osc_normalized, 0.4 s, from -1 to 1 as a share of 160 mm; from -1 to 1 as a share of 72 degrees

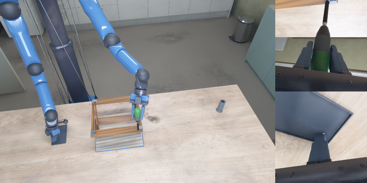R 510 -288 783, 9 -25 -97, 95 33 0, 0. L 815 194 1102, 49 -42 -76, 65 76 0, 38. Base. Camera 1428 -93 2051, -60 29 -74, 46 89 -3

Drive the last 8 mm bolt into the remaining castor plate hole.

[0.003, -0.019, 0.026, -0.002, 0.000, -0.006, 0.68, 0.003, 0.001, -0.004, 0.000, 0.000, 0.000, 0.39, 0.000, 0.000, 0.000]
